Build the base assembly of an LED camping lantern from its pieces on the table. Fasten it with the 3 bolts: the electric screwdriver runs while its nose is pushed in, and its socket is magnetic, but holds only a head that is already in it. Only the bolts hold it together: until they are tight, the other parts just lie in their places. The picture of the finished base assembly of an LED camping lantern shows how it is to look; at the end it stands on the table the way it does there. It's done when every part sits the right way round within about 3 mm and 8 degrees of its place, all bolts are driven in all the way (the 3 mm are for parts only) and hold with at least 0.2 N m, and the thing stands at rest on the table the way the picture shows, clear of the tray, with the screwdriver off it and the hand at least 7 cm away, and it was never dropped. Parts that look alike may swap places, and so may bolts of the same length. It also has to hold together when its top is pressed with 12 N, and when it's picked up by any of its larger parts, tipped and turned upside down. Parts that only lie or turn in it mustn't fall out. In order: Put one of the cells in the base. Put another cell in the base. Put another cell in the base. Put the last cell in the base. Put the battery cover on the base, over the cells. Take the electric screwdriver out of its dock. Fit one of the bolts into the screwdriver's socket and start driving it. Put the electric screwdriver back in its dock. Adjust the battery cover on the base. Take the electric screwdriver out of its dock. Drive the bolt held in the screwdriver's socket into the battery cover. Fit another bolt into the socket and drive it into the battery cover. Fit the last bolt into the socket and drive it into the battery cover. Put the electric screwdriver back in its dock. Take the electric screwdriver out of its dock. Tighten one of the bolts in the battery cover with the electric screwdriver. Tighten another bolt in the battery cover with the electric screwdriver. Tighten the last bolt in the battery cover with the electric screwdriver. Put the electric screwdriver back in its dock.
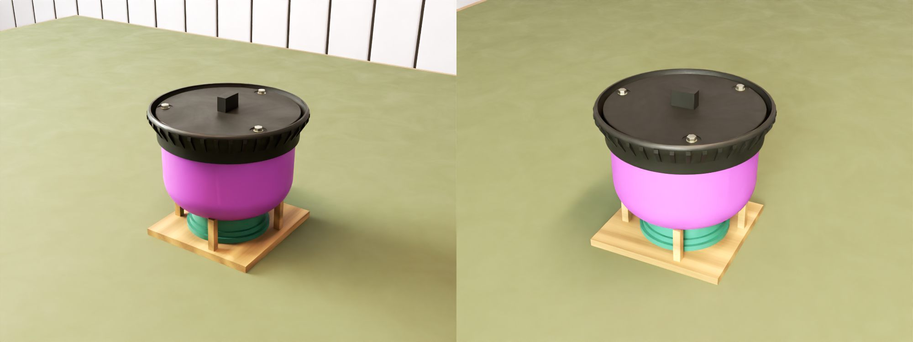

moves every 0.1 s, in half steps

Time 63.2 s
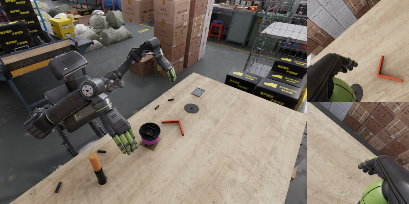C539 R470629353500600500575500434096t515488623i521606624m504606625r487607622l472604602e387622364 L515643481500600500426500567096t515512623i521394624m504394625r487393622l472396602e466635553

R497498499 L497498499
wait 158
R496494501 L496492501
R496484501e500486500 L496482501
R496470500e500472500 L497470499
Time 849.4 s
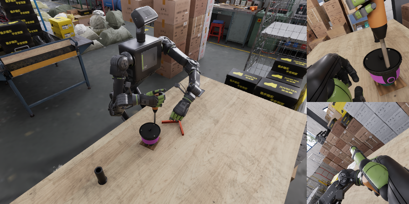C539 R510639442567502574574503433000t568594579i522551584m505549584r488547583l470556584e434695467 L525683431458590492542527587001t517465606i518441608m507457574r490460566l479461559e569647529

hold
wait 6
R501498502
R500500500
R499502498
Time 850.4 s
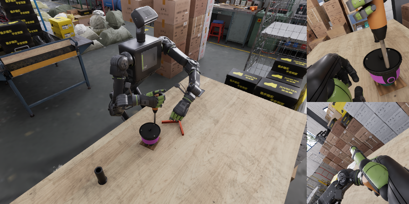C539 R510639442567502574574503433000t568594579i522551584m505549584r488547583l470556584e434695467 L525683431458590492542527587001t517465606i518441608m507457574r490460566l479461559e569647529

hold
R499498503
R499498503
Re507502502
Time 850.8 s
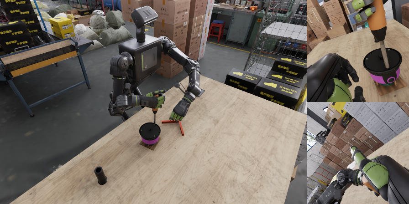C539 R510640441567502574574503433000t568594579i522551584m505549584r488547583l470556584e433695468 L525683431458590492542527587001t517465606i518441608m507457574r490460566l479461559e569647529

R499498503
R499496503
R499498503
R498498501
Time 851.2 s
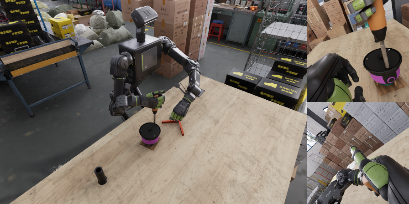C539 R510640441567502574574503433000t568594579i522551584m505549584r488547583l470556584e434695468 L525683431458590492542527587001t517465606i518441608m507457574r490460566l479461559e569647529

hold
R498496501
R499498503
R499498503
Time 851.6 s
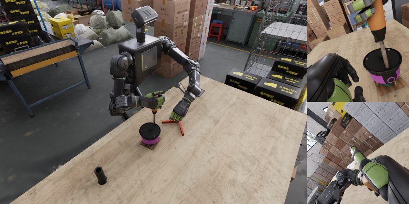C539 R509640440567502574574503433000t568594579i522551584m505549584r488547583l470556584e434695468 L525683431458590492542527587001t517465606i518441608m507457574r490460566l479461559e569647529

R499500503
R499500503
R499500503
hold
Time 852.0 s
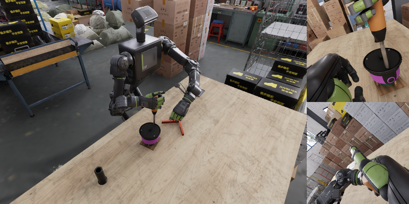C539 R509641440567502574574503433000t568594579i522551584m505549584r488547583l470556584e434695468 L525683431458590492542527587001t517465606i518441608m507457574r490460566l479461559e569647529

R501496504
hold
hold
hold
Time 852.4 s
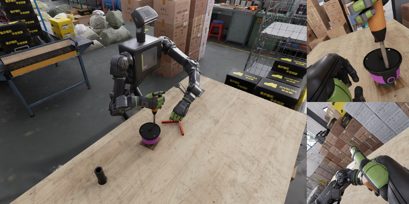C539 R509641440567502574574503433000t568594579i522551584m505549584r488547583l470556584e434695468 L525683431458590492542527587001t517465606i518441608m507457574r490460566l479461559e569647529

hold
hold
hold
R499498503
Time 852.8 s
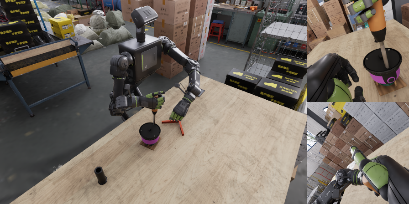C539 R509641440567502574574503433000t568594579i522551584m505549584r488547583l470556584e434695468 L525683431458590492542527587001t517465606i518441608m507457574r490460566l479461559e569647529

R499500503
R500502504
R501506504
R501512502
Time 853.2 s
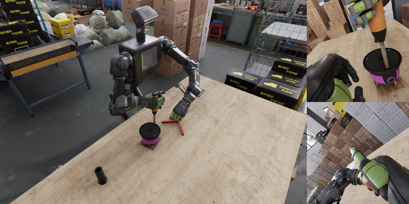C539 R509641441567503574574503432000t568594579i522551584m505549584r488547583l470556584e434695469 L525682431458590492542527587001t517465606i518441608m507457574r490460566l479461559e569647529

R501520502
R499520503
R500518500i500499497l500499499
R499518498r500499497
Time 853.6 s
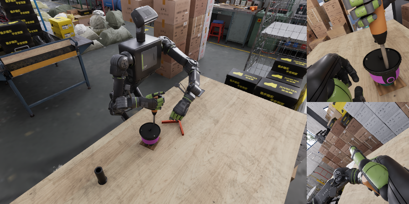C539 R509643441567504574574502432000t569594579i522551584m505549584r488546583l470556584e433696470 L525682432458590492542527587001t517465606i518441608m507457574r490460566l479461559e568647529

hold
R499518496
Rl500499499
hold
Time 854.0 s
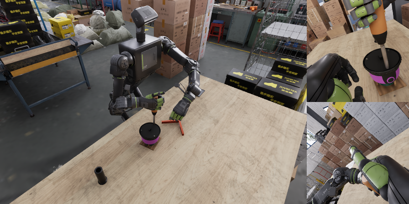C539 R509643441567505574574502432000t569594579i522551584m505549584r488546584l470556584e433696469 L525682432458590492542527587001t517465606i518441608m507457574r490460566l479461559e568647529

hold
R499516496
R498516494
hold
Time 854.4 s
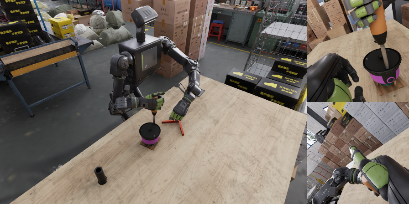C539 R509643440567505574574502432000t569594579i522551584m505549584r488546584l470556584e433696469 L525682432458590492542527587001t517465606i518441608m507457574r490460566l479461559e568647529

hold
Rm500499496
Ri500499496r500499496l500499498
hold
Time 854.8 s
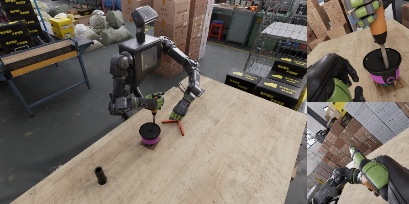C539 R509643440567504574574502433000t569594579i522551584m505548584r488546584l470556584e433695469 L525682432458590492542527587001t517465606i518441608m507457574r490460566l479461559e568647529

hold
hold
hold
hold
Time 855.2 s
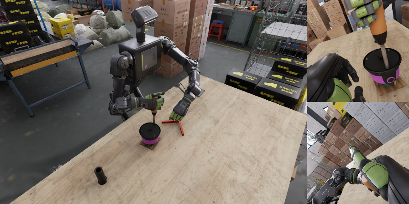C539 R509643440567504574574502432000t569594579i522551584m505548584r489546584l470556584e433695469 L525682432458590492542527587001t517465606i518441608m507457574r490460566l479461559e568647529

hold
hold
hold
hold
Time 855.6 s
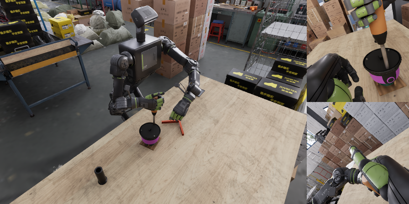C539 R509643440567504574574502432000t569594579i522551584m505548584r489546584l470556584e433696469 L525682432458590492542527587001t517465606i518441608m507457574r490460566l479461559e568647529

hold
R501510497
R499500498
R500494500
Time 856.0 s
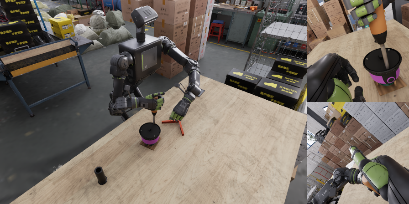C539 R509643440567504574574503433000t568594579i522551584m505548584r489546583l470556584e433695469 L525683431458590492542527587001t517465606i518441608m507457574r490460566l479461559e568647529

R499490503
R500492504
Rm500499496
hold
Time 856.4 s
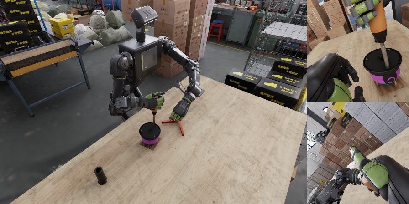C539 R509642440567502574574503433000t568594579i522551584m505548584r488546583l470555583e433695469 L525683431458590492542527587001t517465606i518441608m507457574r490460566l479461559e569647529

hold
hold
Rm500499496
hold
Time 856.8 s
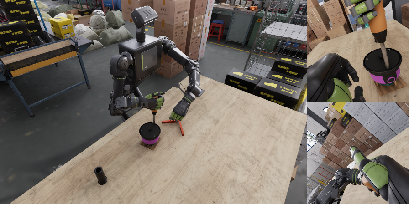C539 R509642440567502574574503433000t568594579i522551584m505547583r488545583l470555583e433695469 L525682431458590492542527587001t517465606i518441608m507457574r490460566l479461559e569647529

hold
hold
hold
hold
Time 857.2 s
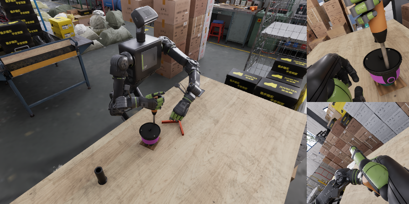C539 R509642440567502574574503433000t568594579i522551584m505547583r488545583l470555583e433695469 L525683431458590492542527587001t517465606i518441608m507457574r490460566l479461559e569647529

hold
hold
hold
hold
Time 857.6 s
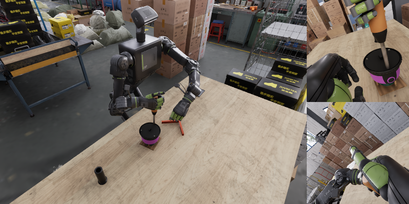C539 R509642440567502574574503433000t568594579i522551584m505547583r488545583l470555583e433695469 L525683431458590492542527587001t517465606i518441608m507457574r490460566l479461559e569647529

hold
hold
hold
hold
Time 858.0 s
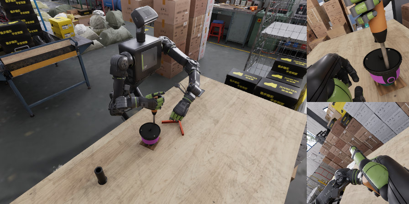C539 R509642440567502574574503433000t568594579i522551584m505547583r488545583l470555583e433695469 L525683431458590492542527587001t517465606i518441608m507457574r490460566l479461559e569647529

hold
hold
hold
hold
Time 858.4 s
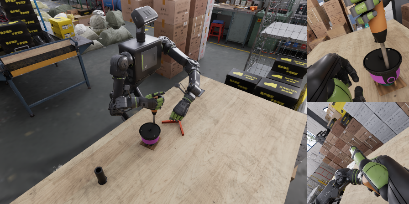C539 R509642440567502574574503433000t568594579i522551584m505547583r488545583l470555583e433695469 L525683431458590492542527587001t517465606i518441608m507457574r490460566l479461559e569647529

hold
hold
hold
hold
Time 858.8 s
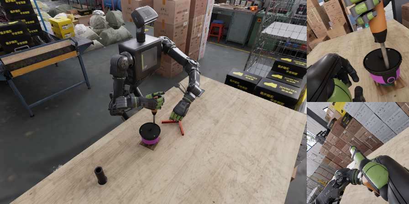C539 R509642440567502574574503433000t568594579i522551584m505547583r488545583l470555583e433695469 L525683431458590492542527587001t517465606i518441608m507457574r490460566l479461559e569647529

hold
hold
hold
hold
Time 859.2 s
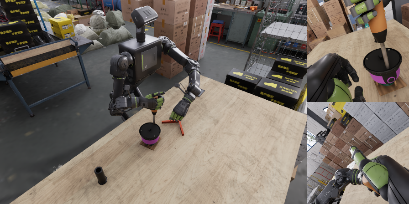C539 R509642440567502574574503433000t568594579i522551584m505547583r488545583l470555583e433695469 L525683431458590492542527587001t517465606i518441608m507457574r490460566l479461559e569647529

hold
hold
hold
hold
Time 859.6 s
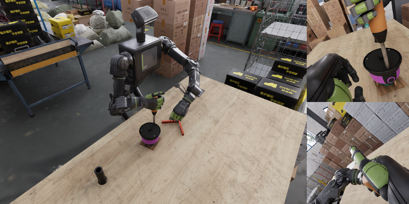C539 R509642440567502574574503433000t568594579i522551584m505547583r488545583l470555583e433695469 L525683431458590492542527587001t517465606i518441608m507457574r490460566l479461559e569647529

hold
hold
hold
hold
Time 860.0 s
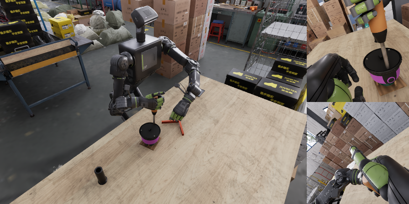C539 R509642440567502574574503433000t568594579i522551584m505547583r488545583l470555583e433695469 L525683431458590492542527587001t517465606i518441608m507457574r490460566l479461559e569647529

hold
hold
hold
hold
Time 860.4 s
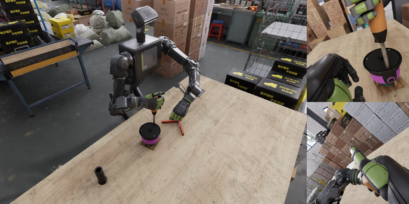C539 R509642440567502574574503433000t568594579i522551584m505547583r488545583l470555583e433695469 L525683431458590492542527587001t517465606i518441608m507457574r490460566l479461559e569647529

hold
hold
hold
hold
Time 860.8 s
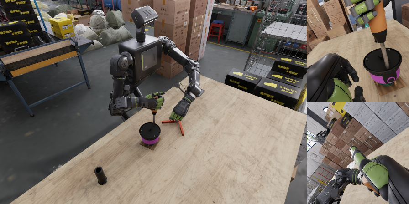C539 R509642440567502574574503433000t568594579i522551584m505547583r488545583l470555583e433695469 L525683431458590492542527587001t517465606i518441608m507457574r490460566l479461559e569647529

hold
hold
hold
hold
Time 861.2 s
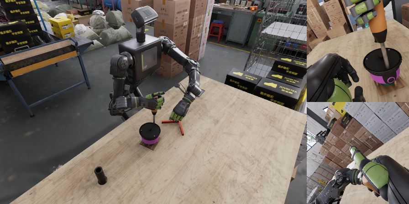C539 R509642440567502574574503433000t568594579i522551584m505547583r488545583l470555583e433695469 L525683431458590492542527587001t517465606i518441608m507457574r490460566l479461559e569647529

hold
R498498501500500500500
R492496496503500497500
R487496488508500493500
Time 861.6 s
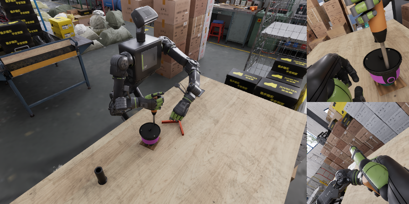C539 R508641439567499574574503433000t568594579i522551584m505547583r488545583l470555583e434695469 L525683431458590492542527587001t517465606i518441608m507457574r490460566l479461559e569647529

R482494481511500489500
R479496478515500488500
R476496477515500488500r500499497
R474498478515500488500l500499499
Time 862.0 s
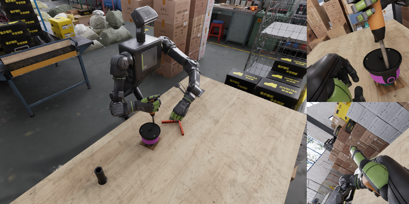C539 R504640435567488573574503433000t568594579i522551583m505547583r488545583l470555583e434696471 L525683431458590492542527587001t517465606i518441608m507457574r490460566l479461559e569647529

R474498478516500485500
R474500478516500485500
R476502475515500488500
R478506476515500488500
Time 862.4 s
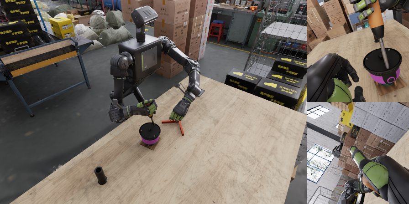C539 R498640428565471571574503433000t568594579i522551583m505547583r488545583l470555583e435697472 L525683431458590492542527587001t517465606i518441608m507457574r490460566l479461559e569647529

R476506475516500485500
R476506477515498488500
R482506481512498491500
R489502489508500493500
